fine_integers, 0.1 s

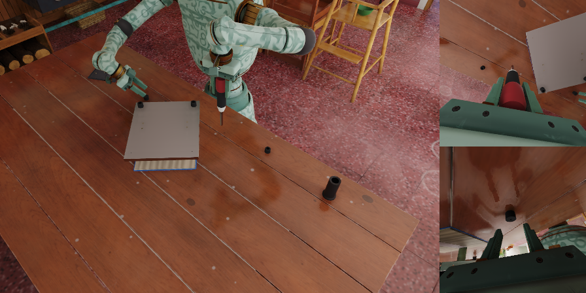R 470 -88 52, -46 47 -75, -71 -71 0, 44. L 473 400 304, 0 0 -100, 25 -97 0, 37. Base. Camera 1098 976 972, -49 -46 -74, -68 74 -1
46964,-8772,5187,-25054,10405,9374,4426,47304,40008,30406,31135,3953,51,3745,0,0,0

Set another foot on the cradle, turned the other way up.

47015,-8762,5034,-25051,10404,9374,4426,47287,39988,30527,31135,3957,58,0,0,0,0
